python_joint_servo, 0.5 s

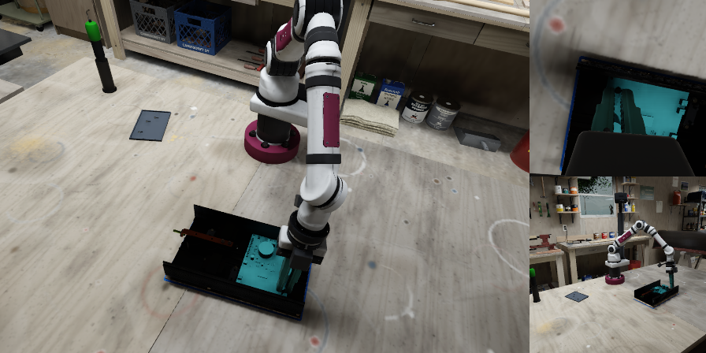R joints -27 45 91 -26 41 14, 452 191 823, 22 -6 -97, 24 -96 11, 6. Camera 760 214 1432, -67 -20 -72, -36 93 8
arm.servo_j([-0.474, 0.786, 1.588, -0.450, 0.716, 0.238])
arm.gripper.move(0.006)

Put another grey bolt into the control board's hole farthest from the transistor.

arm.servo_j([-0.491, 0.789, 1.602, -0.467, 0.678, 0.257])
arm.gripper.move(0.000)
